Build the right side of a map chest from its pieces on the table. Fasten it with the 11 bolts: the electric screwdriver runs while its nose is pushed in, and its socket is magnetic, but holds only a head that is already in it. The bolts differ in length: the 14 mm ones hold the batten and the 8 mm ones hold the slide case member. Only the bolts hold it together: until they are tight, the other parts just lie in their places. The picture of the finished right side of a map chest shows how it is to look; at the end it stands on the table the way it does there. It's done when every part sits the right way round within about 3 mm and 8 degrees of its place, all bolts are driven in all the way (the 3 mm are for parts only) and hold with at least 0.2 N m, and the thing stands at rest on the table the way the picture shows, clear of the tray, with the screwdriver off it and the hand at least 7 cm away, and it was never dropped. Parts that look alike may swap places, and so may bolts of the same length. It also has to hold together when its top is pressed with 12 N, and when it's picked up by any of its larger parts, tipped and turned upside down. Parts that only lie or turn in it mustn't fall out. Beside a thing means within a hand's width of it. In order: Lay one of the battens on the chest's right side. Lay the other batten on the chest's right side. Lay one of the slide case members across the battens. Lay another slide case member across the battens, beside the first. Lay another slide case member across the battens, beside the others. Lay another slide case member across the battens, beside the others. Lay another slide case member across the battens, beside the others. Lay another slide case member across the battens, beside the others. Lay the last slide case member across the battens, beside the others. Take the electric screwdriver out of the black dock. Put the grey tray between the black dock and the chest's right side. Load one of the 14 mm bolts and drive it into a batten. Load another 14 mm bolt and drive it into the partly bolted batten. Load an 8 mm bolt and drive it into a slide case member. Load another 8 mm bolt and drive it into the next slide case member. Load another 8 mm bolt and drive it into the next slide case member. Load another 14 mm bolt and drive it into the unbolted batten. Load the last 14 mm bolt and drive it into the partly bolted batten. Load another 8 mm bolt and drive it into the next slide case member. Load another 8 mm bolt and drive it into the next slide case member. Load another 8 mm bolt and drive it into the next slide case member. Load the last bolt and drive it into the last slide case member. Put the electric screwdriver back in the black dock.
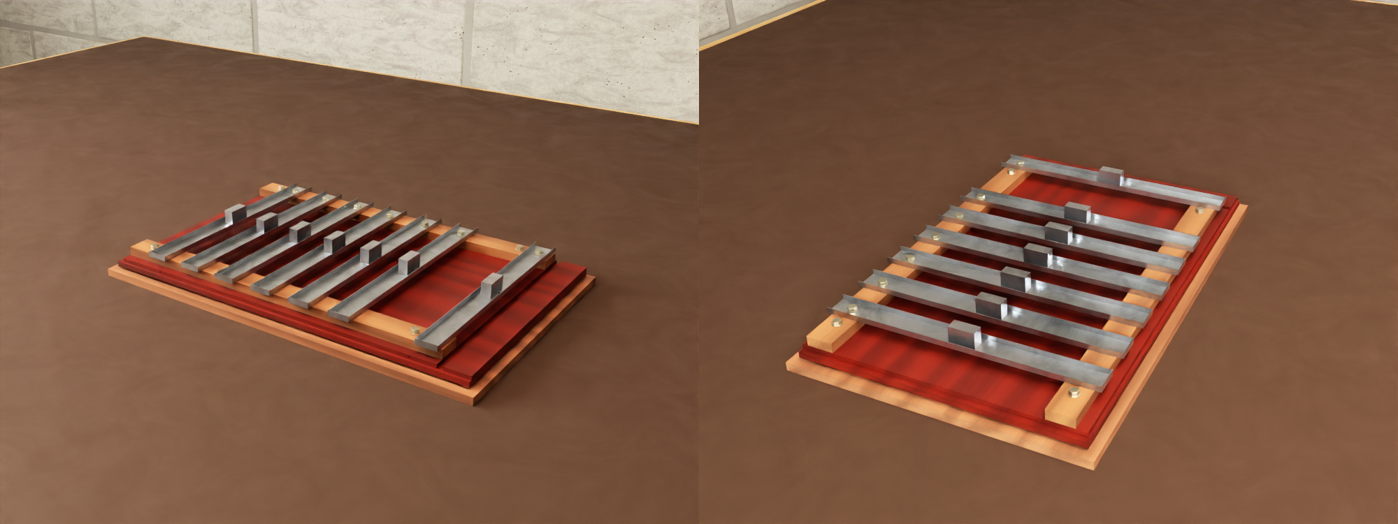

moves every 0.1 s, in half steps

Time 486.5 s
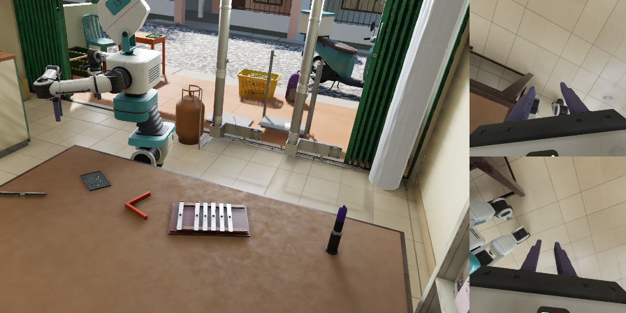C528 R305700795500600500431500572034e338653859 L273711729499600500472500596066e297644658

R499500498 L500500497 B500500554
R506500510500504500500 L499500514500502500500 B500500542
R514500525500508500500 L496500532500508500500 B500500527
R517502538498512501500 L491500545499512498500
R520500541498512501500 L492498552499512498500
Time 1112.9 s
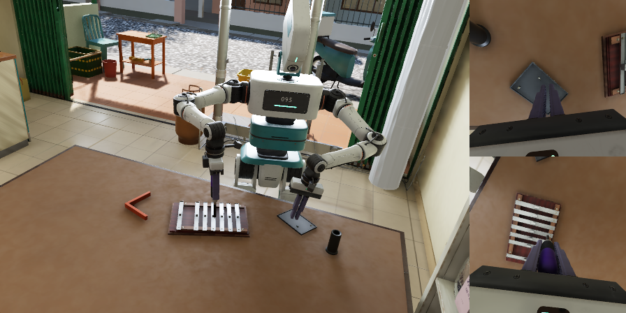C528 R500693537505600500520499402030e463628604 L587727559486599500401486498009e664650593

R440526473496450514500 L509514498506442476500
R461528483498468510500 L507512496501452480500
R486524493 L506508498500462484500
R500516497 L504504499501476492500
R503506500500498500500
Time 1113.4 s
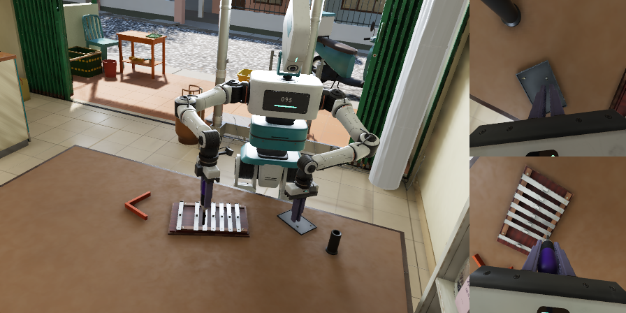C528 R493699534499600500539500408030e465630603 L589729558501600500407500463010e655650590

R501498502
hold
hold
hold
hold
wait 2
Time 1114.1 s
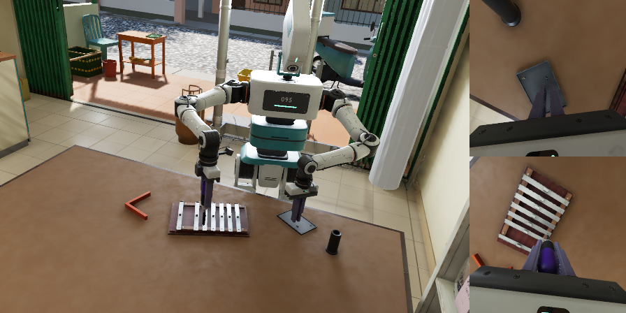C528 R493699534500600500540500408030e464630603 L588729558500600500407500463010e655650590

hold
hold
hold
hold
hold
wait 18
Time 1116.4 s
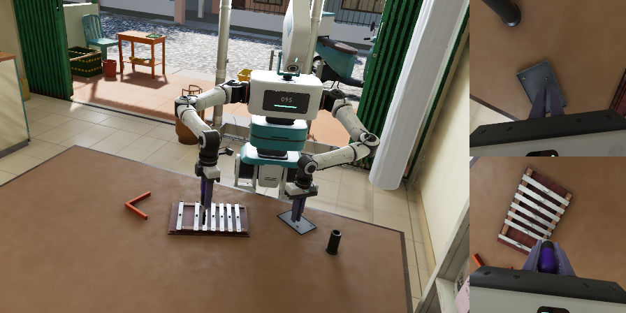C528 R493699534500600500540500408030e464630603 L588729558500600500407500463010e655650590

hold
hold
hold
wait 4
R504502502
R508508503
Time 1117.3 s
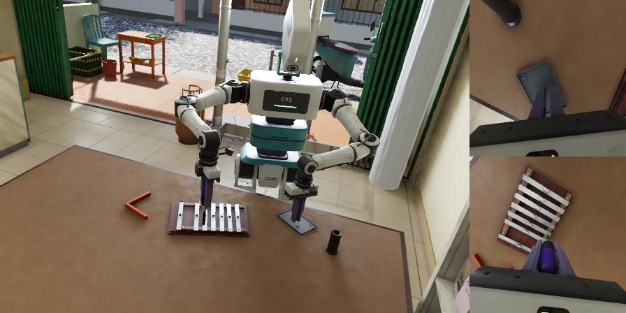C528 R494699534500600500540500408030e464630603 L588729558500600500407500463010e655650590

R508514503
R505514503
R503512503
R500510503
hold
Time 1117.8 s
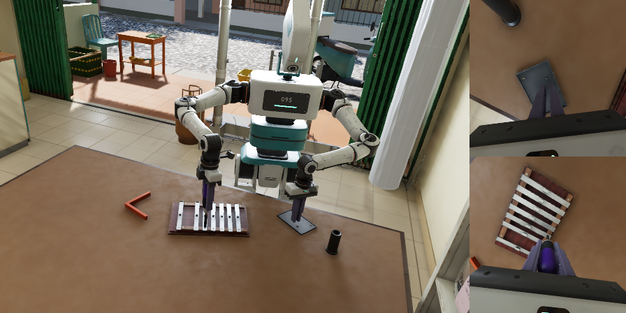C528 R495703535500600500540500408030e464632603 L588729558500600500407500463010e655650590

R500500500
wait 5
R499498498
R499500498
R500502500
R496504493509502498500
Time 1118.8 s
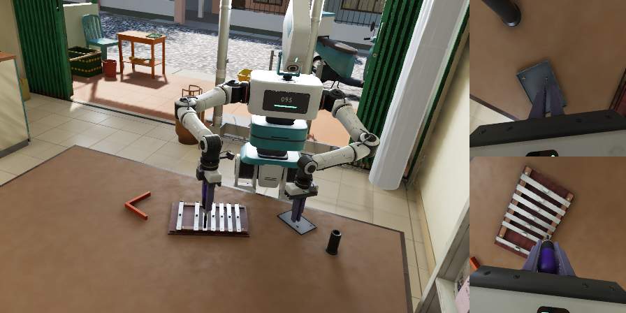C528 R495703535500600500540500408030e465632603 L588729558500600500407500463010e655650590

R491504481519502494500
R504504486515500505500
R523506496503498524500
R525504510487498527500
R514504522475498514500
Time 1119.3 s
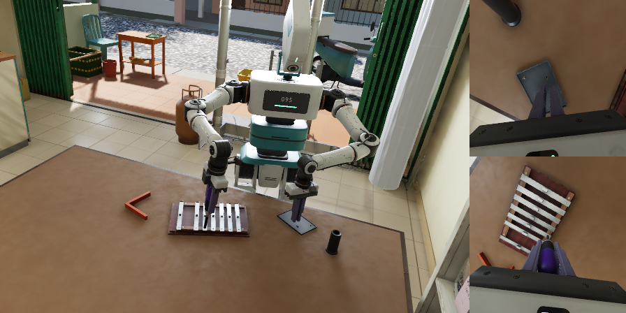C528 R498703533488599506539510408030e474631597 L589729558500600500407500463010e655650590

R497506527469498495500
R481504524473498475500
R469502511490500467500
R468502493508500467500
R476504478523498478500
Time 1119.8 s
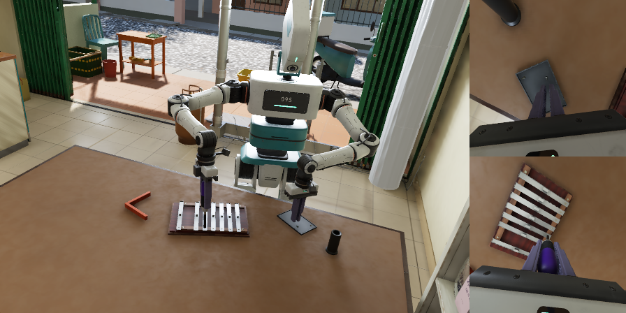C528 R492703537508599491539489408030e456633611 L588729558500600500407500463010e655650590

R492502473530498495500
R506502473528498510500
R522502483517498525500
R530502495505498536500
R525502510488500532500
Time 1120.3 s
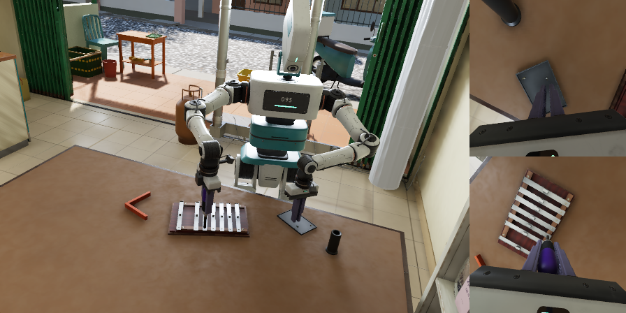C528 R495703532496599511539512409030e476632595 L589729558500600500407500463010e655650590

R513502521475500519500
R497502524472498501500 L498500501
R481500521477498483500
R480500507496500480500
R486500491512502487500
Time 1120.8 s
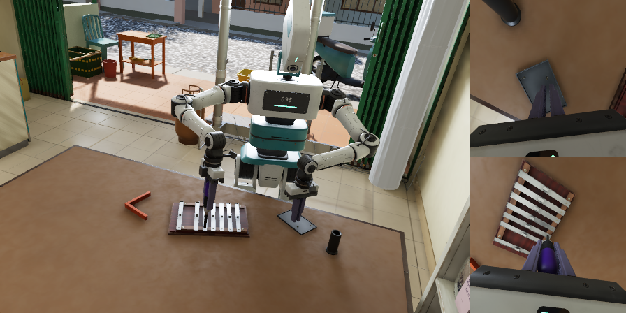C528 R495703537498600492540494408030e460631607 L588729558500600500407500463010e656650590

R494500487516502497500
hold
R498500501500500500500
hold
hold
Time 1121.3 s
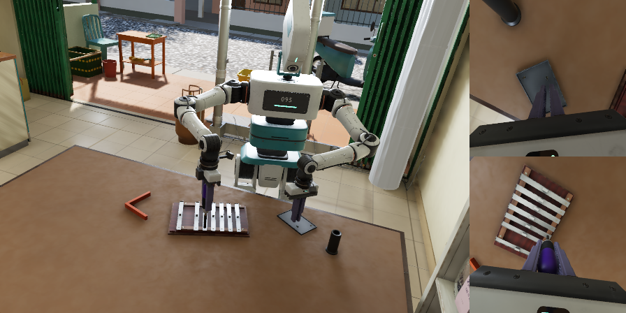C528 R494703535500600499539499408030e464631604 L588729558500600500407500463010e655650590

hold
hold
R500504500
R500506500
R500512503
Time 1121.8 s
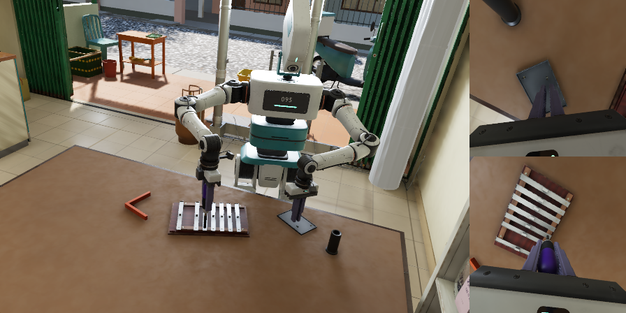C528 R494704535500600499539499408030e464632603 L589729558500600500407500463010e655650590

R500516503
hold
hold
R501510502
hold
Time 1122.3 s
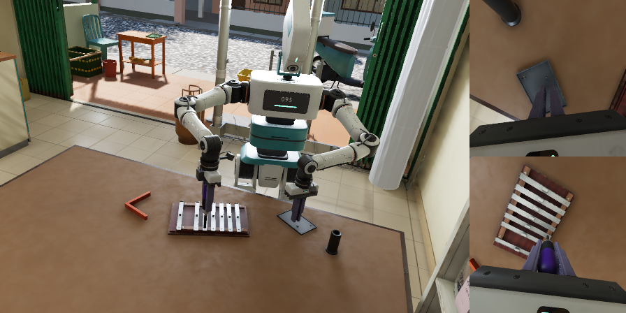C528 R495704535500600499539499408030e464632603 L589729558500600500407500463010e655650590

hold
hold
R500510503
hold
hold
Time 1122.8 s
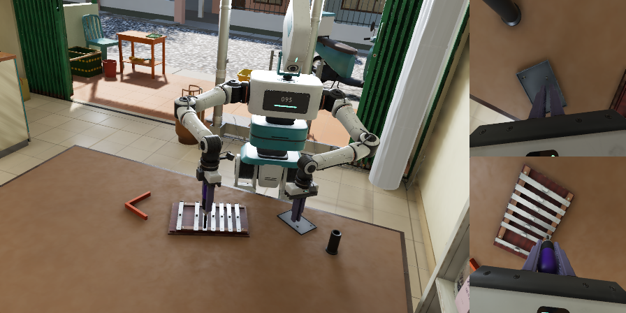C528 R495704535500600499539499408030e464632604 L589729558500600500407500463010e655650590

R501510502
hold
hold
hold
R500510503
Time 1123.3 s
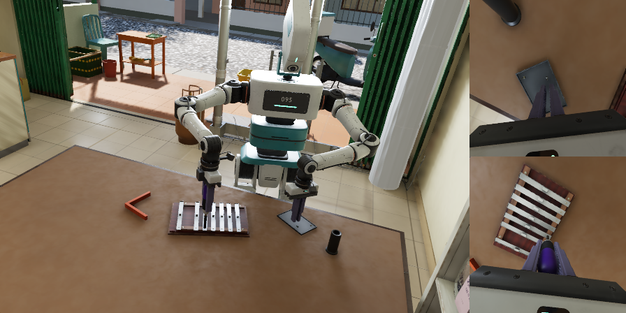C528 R495704535499600499539499408030e464632603 L589729558500600500407500463010e655650590

hold
R501510502
hold
R501510502
hold
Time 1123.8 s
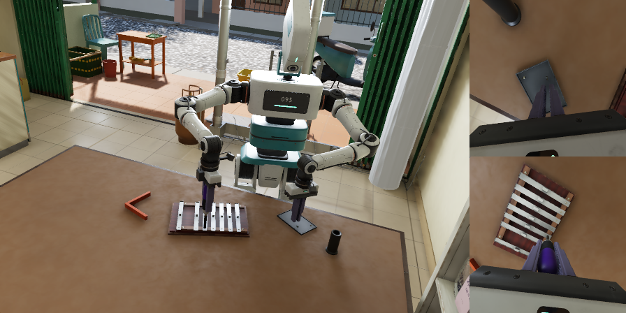C528 R495705535499600499539499408030e464632603 L589729558500600500407500463010e655650590

R501508502
R501500502
R501496502
R501498502
hold
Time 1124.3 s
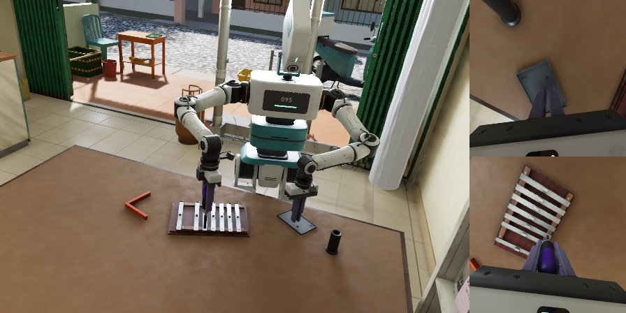C528 R495704535499600499539499408030e464632603 L588729558500600500407500463010e656650590

hold
hold
hold
hold
hold
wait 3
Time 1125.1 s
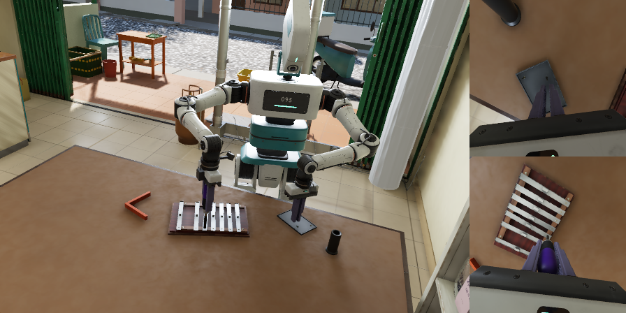C528 R495704535499600499539499408030e464632603 L588729558500600500407500463010e656650590

hold
hold
hold
hold
hold
hold
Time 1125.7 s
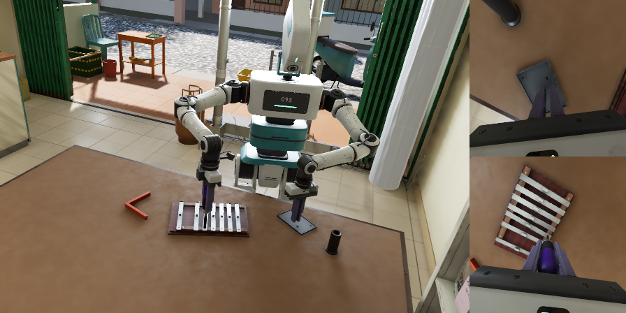C528 R495704535499600499539499408030e464632603 L588729558500600500407500463010e655650590

hold
hold
hold
hold
hold
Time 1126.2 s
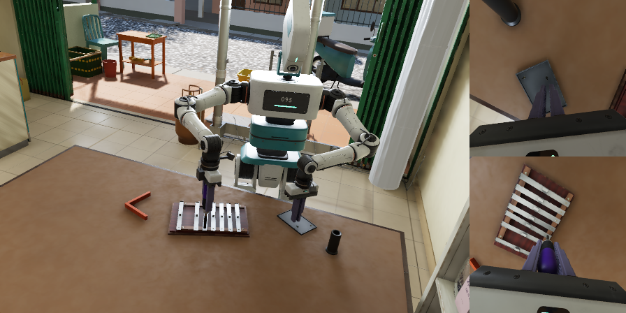C528 R495704535499600499539499408030e464632603 L588729558500600500407500463010e655650590

hold
hold
hold
hold
hold
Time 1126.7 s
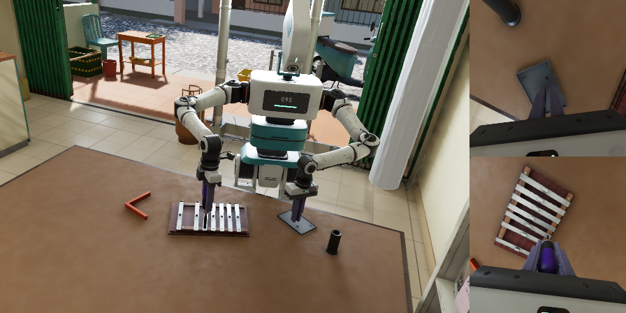C528 R495704535499600499539499408030e464632603 L588729558500600500407500463010e655650590

hold
hold
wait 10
R502498499
R499498508492500499500
R500500521475500498500
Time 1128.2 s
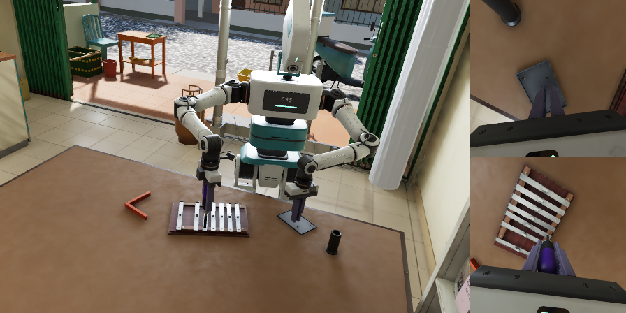C528 R495704536499600497539497408030e462632605 L589729558500600500407500463010e655650590

R497500530465500496500
R497502530465500496500
R497504527468500496500e448498569
R497502524469500498500
R499496517480500499500
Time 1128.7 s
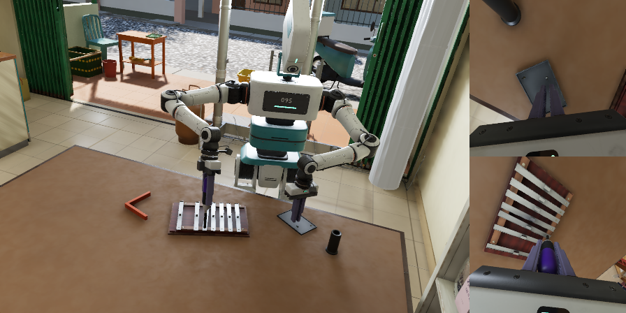C528 R494705544501593463539466414030e446632625 L588729558500600500407500463010e656651590

R499488508
R501482507500500500500
R501472507
R500462506
R498456501
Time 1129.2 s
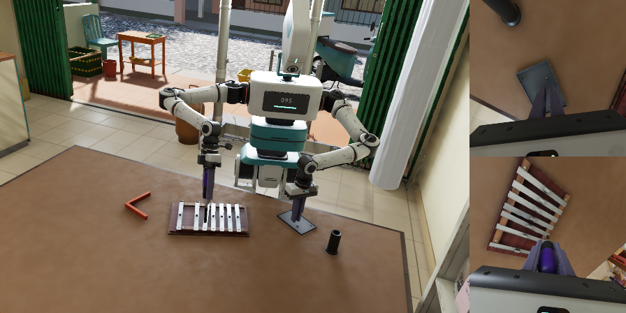C528 R494699546501592460539463416030e444631628 L588729558500600500407500463010e656651590

R499468498
R500486500
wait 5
R500498500
hold
hold
R500496500
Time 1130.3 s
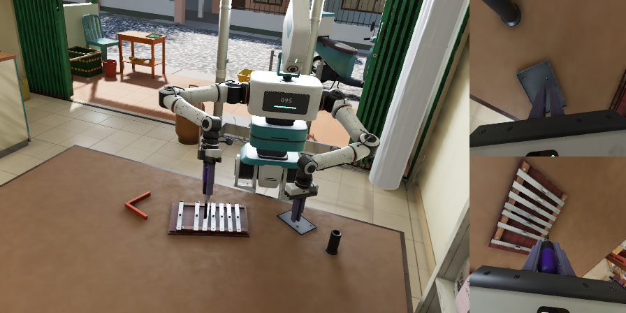C528 R494695546501592461539463415030e444630628 L588729558500600500407500463010e656651590

R501486502
R501474507503500500500
R492482536517500501500
R481500570534500502500
R477514583541500501500
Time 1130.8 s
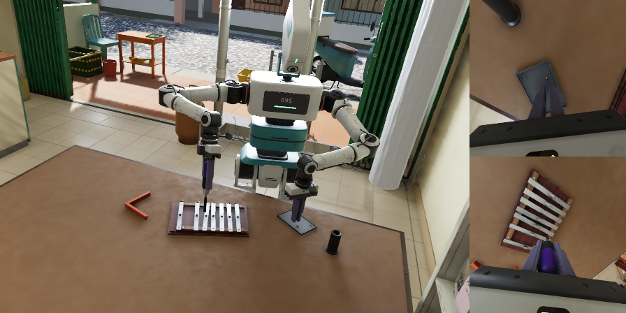C528 R492693553501596473539475411030e444628629 L588729558500600500407500463010e656651590

R480518584541500501500
R485516568534500502500
R491512550524500503500e502494496
R497508530514500501500
hold
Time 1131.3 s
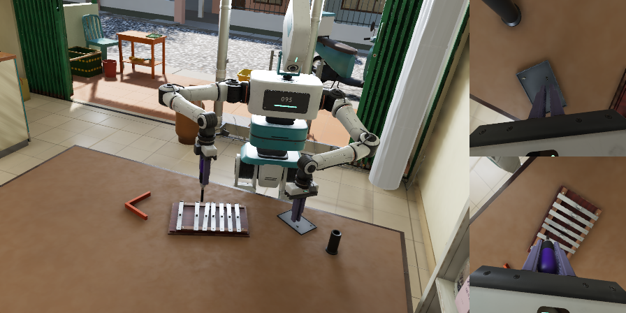C528 R489696569500600499539499408030e444628629 L589729558500600500407500463010e655650590

hold
hold
hold
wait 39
R503500500
R512508505
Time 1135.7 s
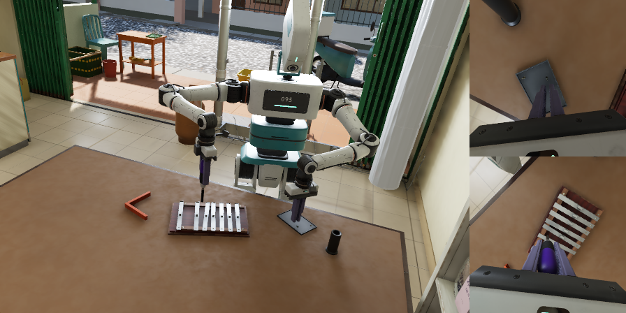C528 R489697569500600499539499408030e444628629 L588729558500600500407500463010e655650590

R522516507
R528520508
R526522509
R517520507
R504514502
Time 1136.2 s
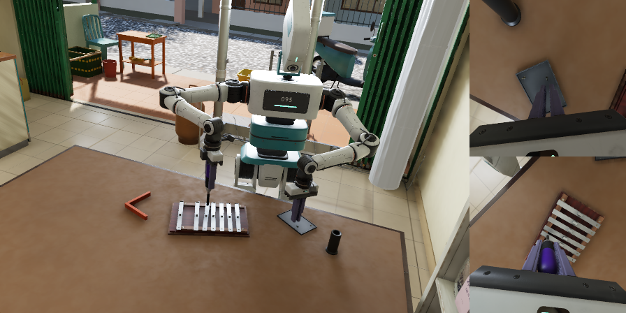C528 R495703571500600499539500408030e445630627 L588729558500600500407500463010e655650590

R496508501
R492502499
R490498501
R492498499
R492498499
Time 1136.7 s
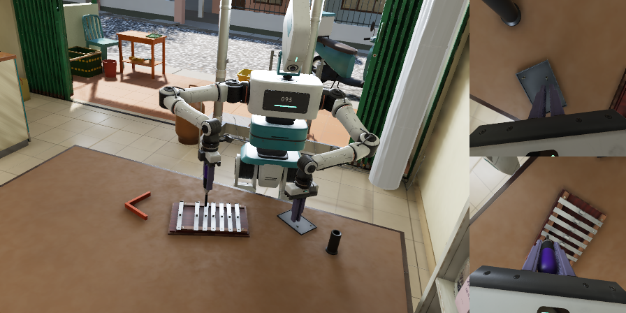C528 R493704571500600499539499408030e444630628 L588729558500600500407500463010e655650590

R493498498
hold
R498498501
hold
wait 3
R502492499
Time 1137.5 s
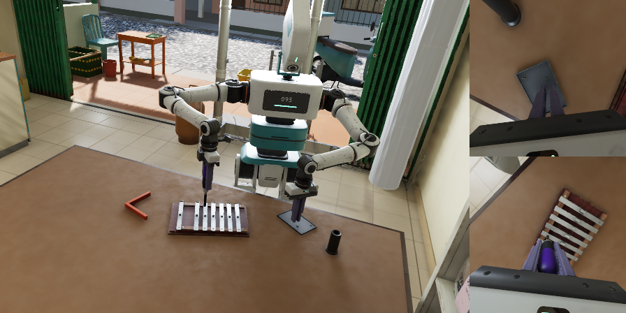C528 R492704571500600499539500408030e444630628 L588729558500600500407500463010e655650590

R502486499
R493474495
R486468493
R486470493
R490480495
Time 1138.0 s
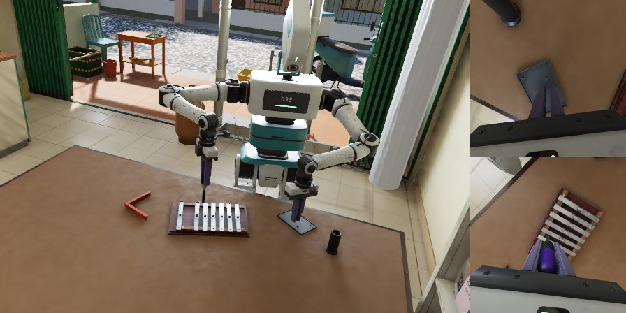C528 R490697570500600499539499408030e444628629 L588729558500600500407500463010e655650590

R495490497
hold
hold
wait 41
R500496500
R500484497
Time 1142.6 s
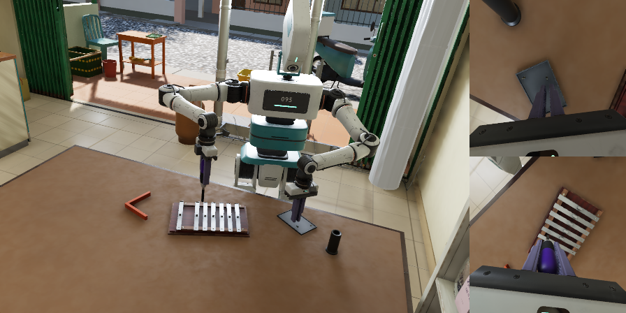C528 R489696570500600499539500408030e444628629 L588729558500600500407500463010e655650590

R502470493
R505476466
R508494432
R509512410e543498434
R511518403
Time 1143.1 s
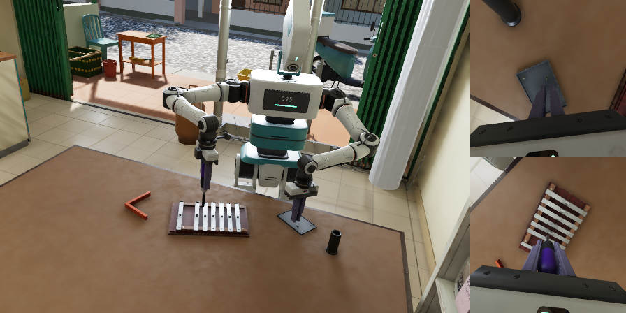C528 R491694554500600501539501408030e450627619 L588729558500600500407500463010e655650590

R512518407
R512518413
R508514427
R505510445
R502506469
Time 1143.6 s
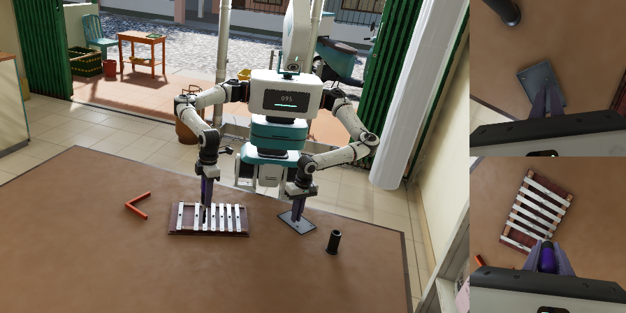C528 R493699535500600500539500408030e464629604 L588729558500600500407500463010e655649590

hold
R500498500498498501500
hold
hold
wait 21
R503506500
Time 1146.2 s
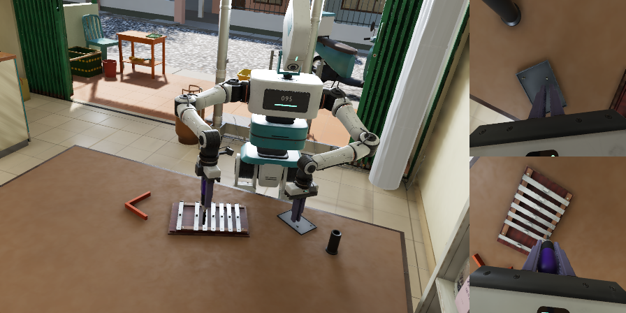C528 R493699534499600500540500408030e464629603 L588729558500600500407500463010e655649590

R505514503
R505518503
R505516503
R504510502
hold
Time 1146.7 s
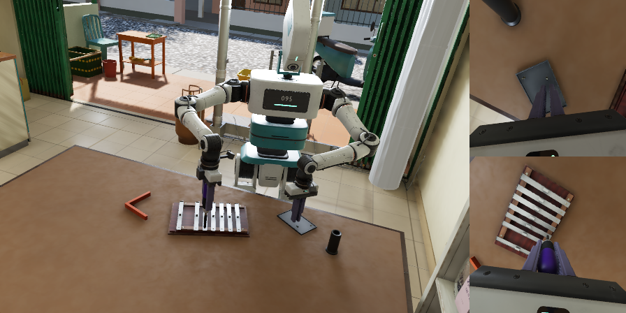C528 R495703535499600500540500408030e464631603 L588729558500600500407500463010e655649590

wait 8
R501500502
R501504502
R501504502
hold
hold
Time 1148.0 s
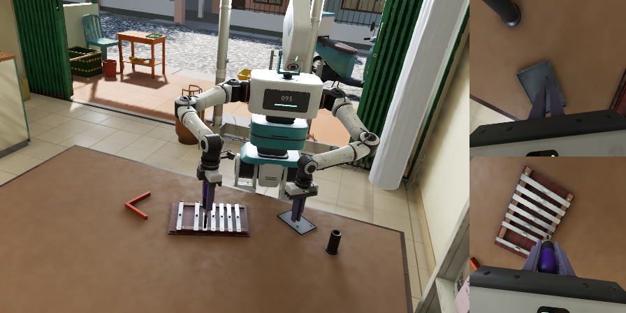C528 R495703535499600499540500408030e464631603 L588729558500600500407500463010e655649590

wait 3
R500506503
R500510503
R500514503
R500516503
R500516503
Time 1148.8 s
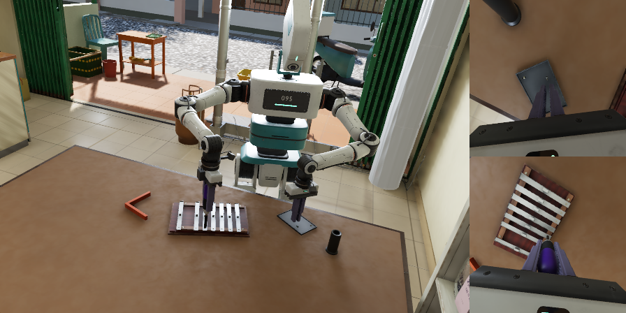C528 R495704535499600499540499408030e464632603 L589729558500600500407500463010e655649590

R498514504
hold
hold
R500510503503502497500
hold
